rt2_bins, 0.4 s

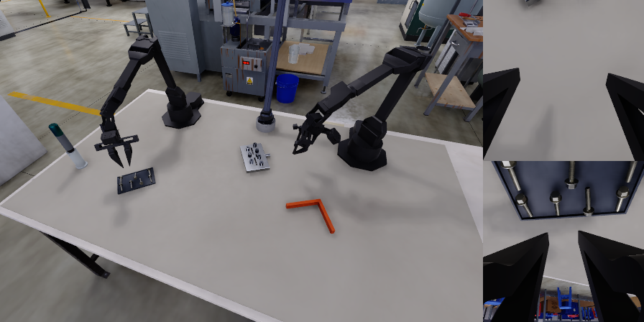R 529 -429 92, 38 33 -87, -66 76 0, 22. L 238 192 113, 1 -32 -95, -100 0 -1, 66. Camera 967 231 738, -66 -25 -71, -34 94 -2

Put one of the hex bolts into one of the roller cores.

0 143 134 91 128 130 124 168 128 128 128 128 128 128 0
